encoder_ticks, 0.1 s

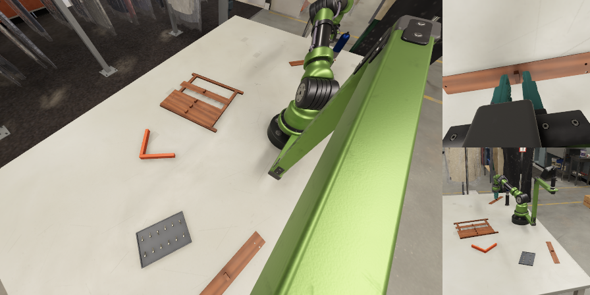R joints 62 68 -46 51 18 89 -82, 101 -573 33, 1 1 -100, -67 -74 -1, 22. Camera 19 448 528, 28 -38 -88, -80 -59 0
2753,2822,1520,2632,2253,3059,1111,22

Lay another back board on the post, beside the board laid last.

2741,2843,1492,2642,2294,3048,1100,22
